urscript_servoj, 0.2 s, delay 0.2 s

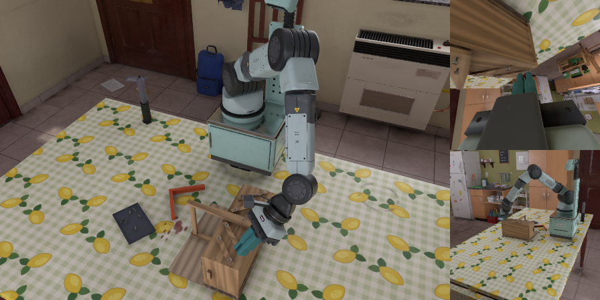R joints -47 48 -13 98 -50 42 -57, 507 181 951, 46 -46 -76, 70 71 0, 6. Camera 1009 379 1735, -69 -33 -64, -42 91 -2
servoj([-0.8241, 0.8322, -0.2318, 1.7017, -0.8655, 0.7316, -0.9973])
rq_move(238)

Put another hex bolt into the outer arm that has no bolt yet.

servoj([-0.7957, 0.8452, -0.2377, 1.6957, -0.8757, 0.6994, -1.0049])
rq_move(254)
